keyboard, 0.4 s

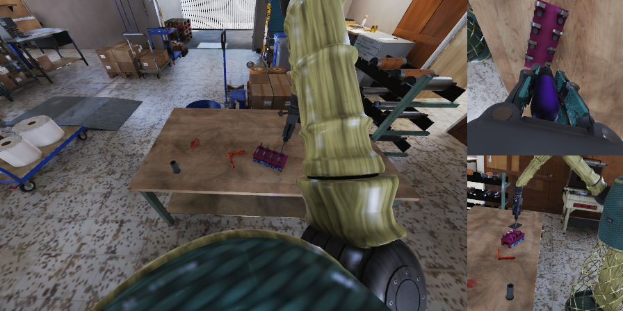R 323 589 732, -1 100 0, 47 1 88, 29. Base. Head -27 47. Camera 1618, 0 73 68, 100 0 0

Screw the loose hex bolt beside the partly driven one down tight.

> f2 x15
